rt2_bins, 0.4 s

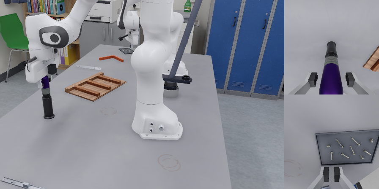R 388 -707 54, 0 0 -100, 56 -83 0, 9. L 513 395 173, -1 0 -100, 0 -100 0, 56. Camera -71 1325 632, 15 -89 -44, -98 -19 5

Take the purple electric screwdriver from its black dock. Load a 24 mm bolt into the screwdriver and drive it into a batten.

0 128 128 124 128 128 126 224 128 128 128 128 128 128 78
